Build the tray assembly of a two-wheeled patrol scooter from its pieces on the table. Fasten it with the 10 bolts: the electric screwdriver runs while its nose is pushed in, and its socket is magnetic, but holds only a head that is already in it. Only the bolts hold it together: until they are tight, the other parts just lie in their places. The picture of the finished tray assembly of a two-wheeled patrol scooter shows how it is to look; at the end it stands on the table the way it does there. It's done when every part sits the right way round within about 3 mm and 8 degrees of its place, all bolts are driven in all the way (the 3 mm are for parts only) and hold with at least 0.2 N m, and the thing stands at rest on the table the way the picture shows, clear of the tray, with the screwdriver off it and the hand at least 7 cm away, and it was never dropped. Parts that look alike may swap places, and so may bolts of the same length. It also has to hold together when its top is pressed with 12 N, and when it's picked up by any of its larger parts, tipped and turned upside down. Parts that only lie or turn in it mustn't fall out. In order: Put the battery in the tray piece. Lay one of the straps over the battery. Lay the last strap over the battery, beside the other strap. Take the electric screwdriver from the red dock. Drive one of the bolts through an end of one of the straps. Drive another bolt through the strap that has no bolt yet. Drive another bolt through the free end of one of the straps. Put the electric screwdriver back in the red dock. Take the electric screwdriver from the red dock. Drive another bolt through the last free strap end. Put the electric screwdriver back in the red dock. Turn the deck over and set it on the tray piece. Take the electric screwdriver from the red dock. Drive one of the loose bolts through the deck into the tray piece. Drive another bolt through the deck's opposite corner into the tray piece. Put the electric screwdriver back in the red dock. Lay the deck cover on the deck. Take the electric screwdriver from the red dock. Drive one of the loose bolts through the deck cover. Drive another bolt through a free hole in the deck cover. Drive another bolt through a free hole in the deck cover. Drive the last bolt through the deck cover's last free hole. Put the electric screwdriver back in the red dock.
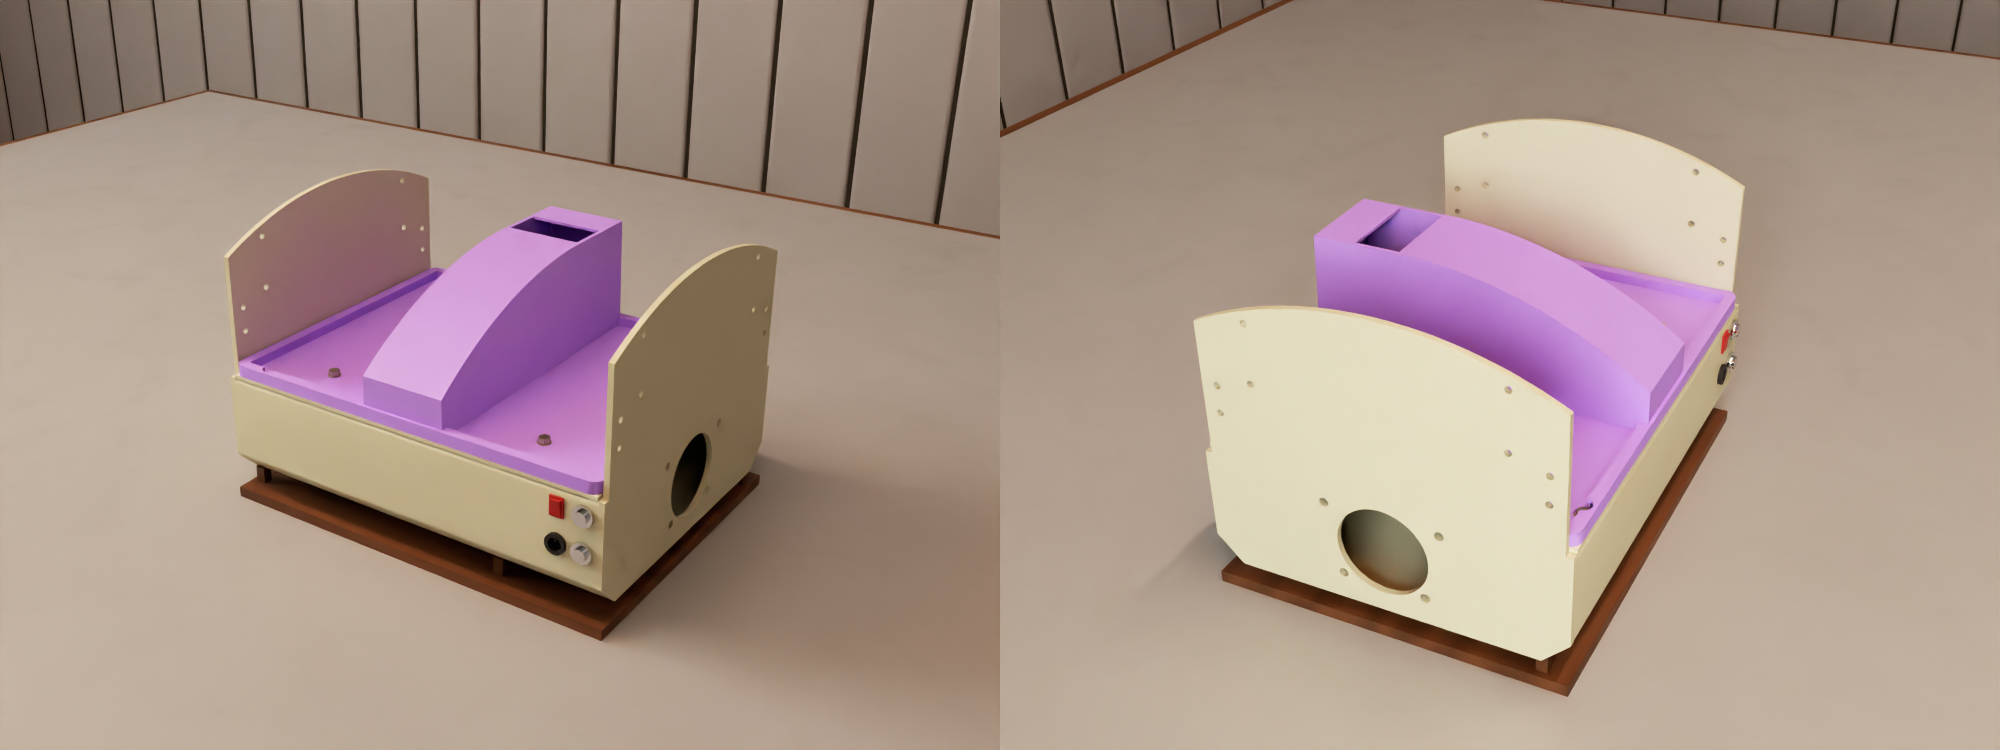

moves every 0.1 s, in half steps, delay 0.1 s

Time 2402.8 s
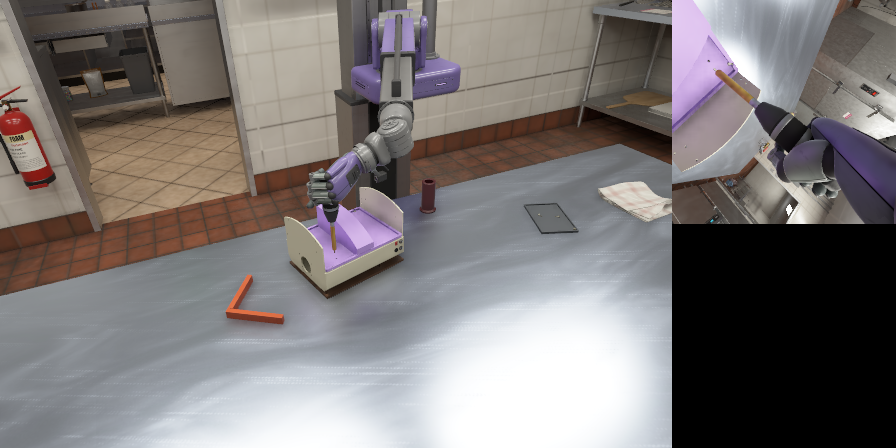C532 R479611468404521521485525404000t537565602i519531576m506529574r492526568l481529563e533586508

Rl504501498
hold
Rl504501499
Rl503501499
hold
hold
Rr499502487
hold
Rt497507495
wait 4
Rr500502487
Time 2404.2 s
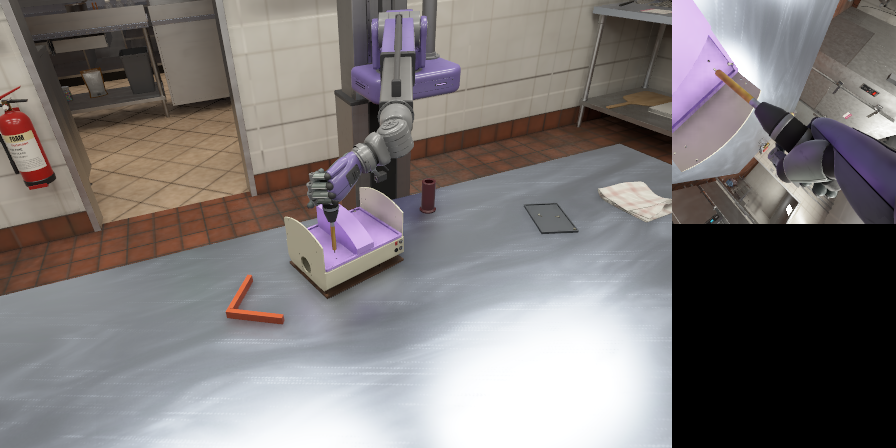C532 R479611468404521521485525404000t536566601i519531576m506529574r491526568l481529564e533586508

Rl503501499
hold
Rt498506497m499500498l504501499
hold
hold
Ri500499477
Rm500500498
Rr500502486
Rm501499498
hold
Rl504501500
hold
Rm500500498
Rt497507496
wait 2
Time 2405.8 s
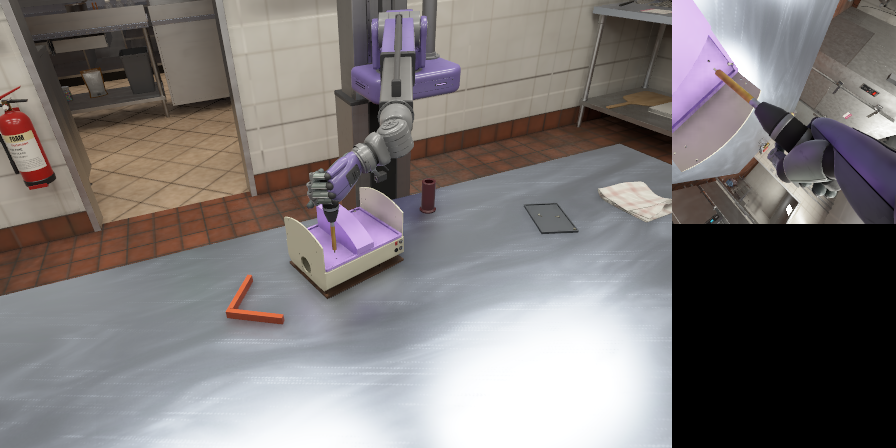C532 R479611468404521521485525404000t536565602i519531576m506529574r492526569l481529564e533586508

hold
Rr499502486l503501499
Rl504502499
hold
Rl503501500
Rl504501499
hold
Rm500501497
hold
R501498502l503501499
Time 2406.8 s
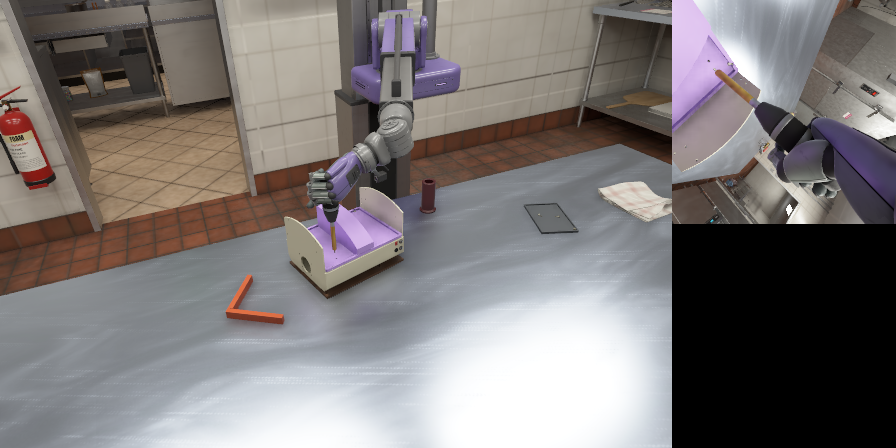C532 R479611468404521521485525404000t536565602i519531576m506529574r491526568l481529564e533586508

R501500502t498507496l504502499
R502504499
R504506499
R504506499
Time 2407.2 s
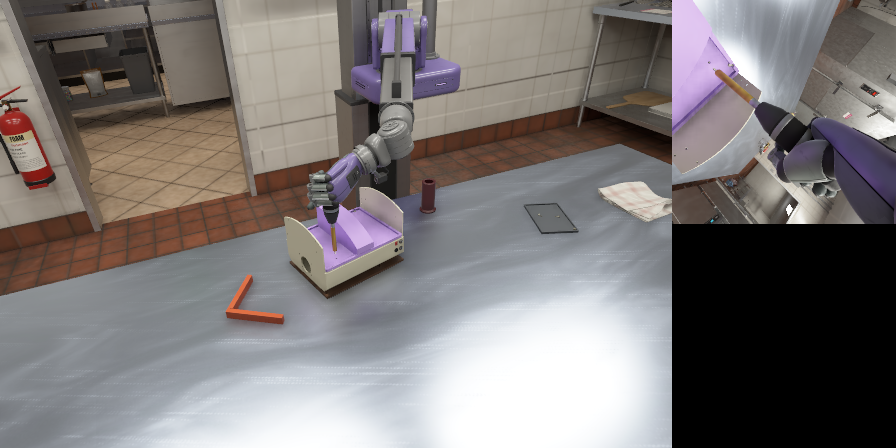C532 R479612468404521521485525404000t536565602i519531576m506529574r492526569l481529564e533587508

R503506501m500500497l503501499
R501506502l504501499
R501506504
R501504502
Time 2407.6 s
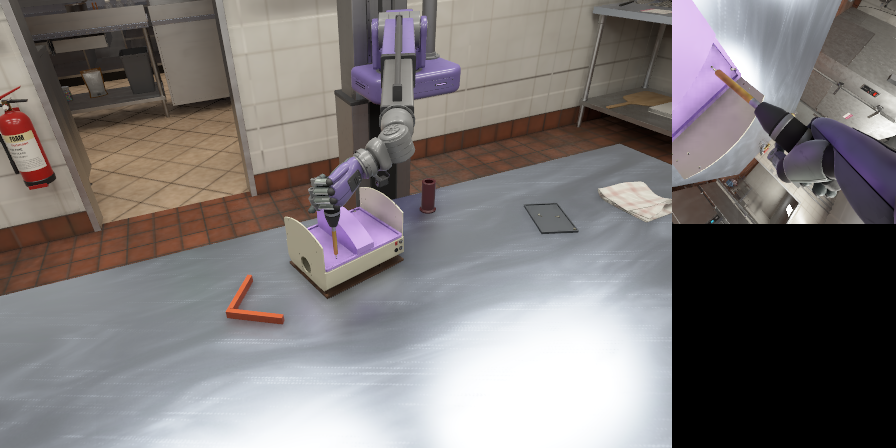C532 R479614468404521521485525404000t536565602i519531576m505529574r491526568l481529564e533589507

R501504502m500499498
R501504502
R501504502r500502485
R501502502
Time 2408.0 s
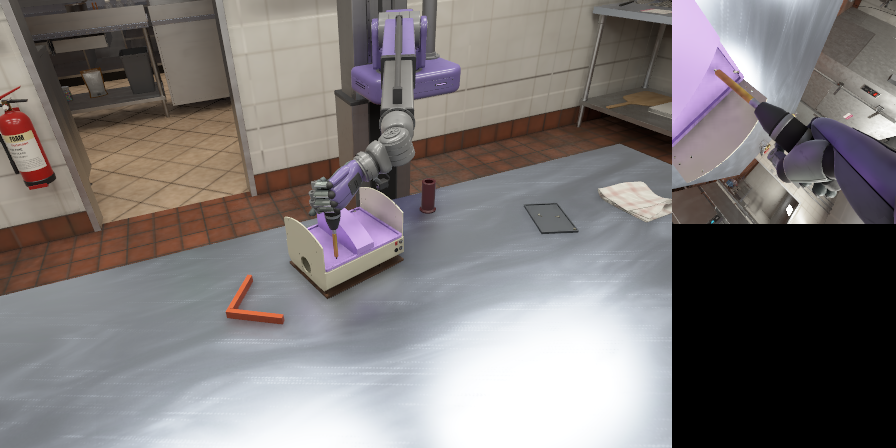C532 R479616468404521521485525404000t536565602i519531576m505529574r492526568l481529564e533590507

R501502502
R501502504
R501496502
hold
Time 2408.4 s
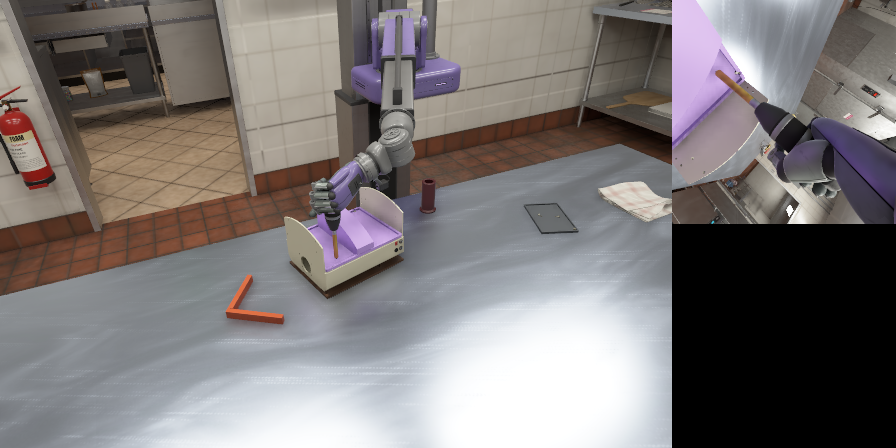C532 R480616468404521521485525404000t536565602i519531576m505529574r492526568l481529564e533590507

hold
hold
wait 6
Rm501500497
R501498497
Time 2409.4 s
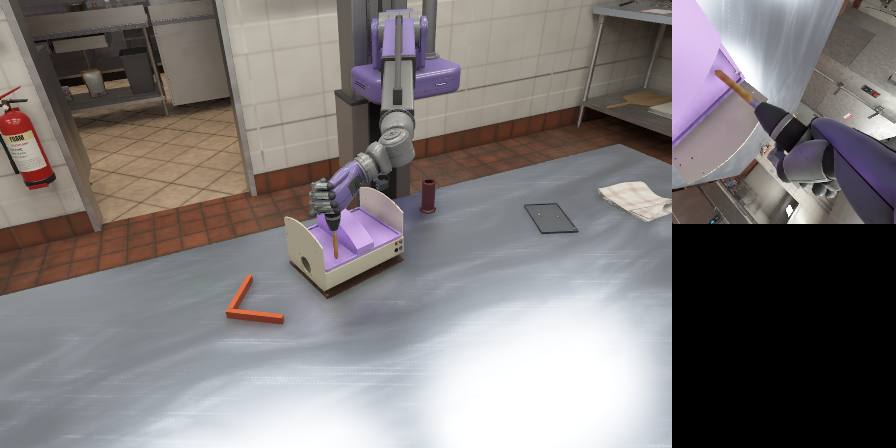C532 R480616468404521521485525404000t536565602i519531576m506529574r492526568l481529564e533590507

hold
R503498501
R504500505497500499500m500500497
R503498508
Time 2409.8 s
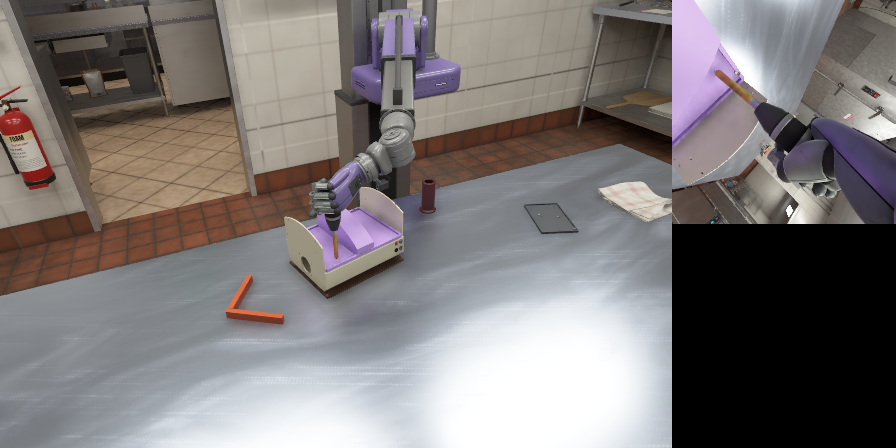C532 R480616467404521521485525404000t536565602i519531576m506529574r492526568l481529564e534590507

Rl504501500
R498498507
R497498505
R495498504m499500497
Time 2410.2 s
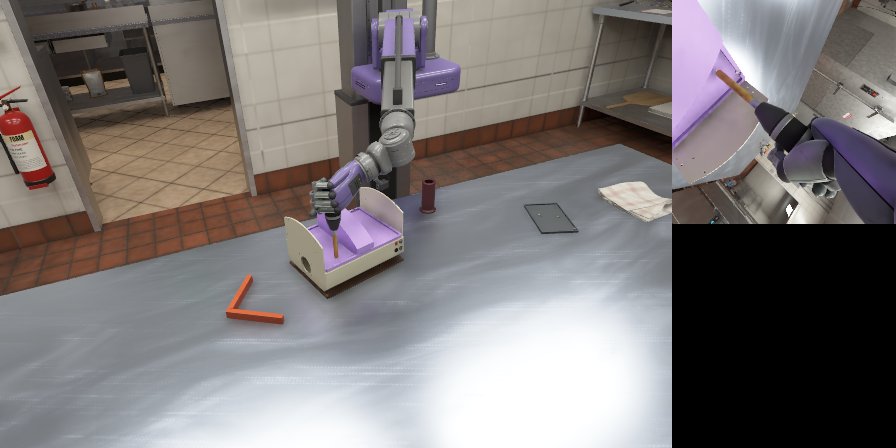C532 R480616468404521521485524404000t537565602i519531576m506529574r492526568l481529565e534591508

R494498502
R496498499i501499477
Rt497507496
R497496497r499502485l503501499
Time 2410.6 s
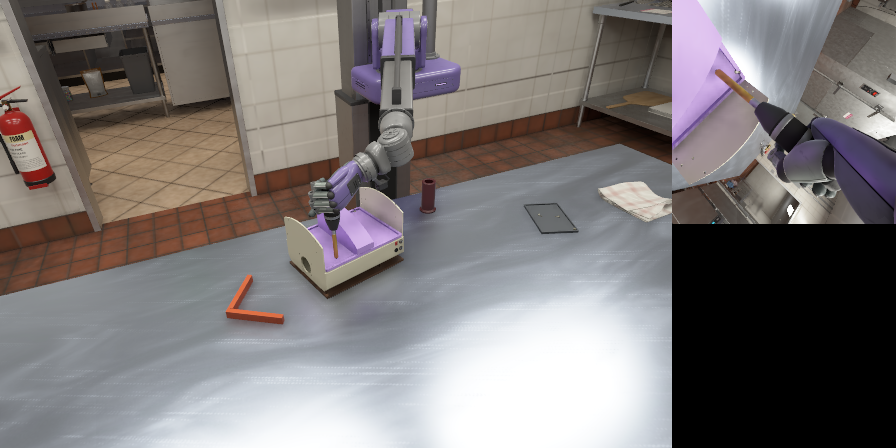C532 R479616468405522521485525404000t536565602i519531576m505529574r492526568l481529565e533590508

R499496496l504502499
R501498497m500501498
R504498499l503501499
R504498501i500499477m501500498l504501499
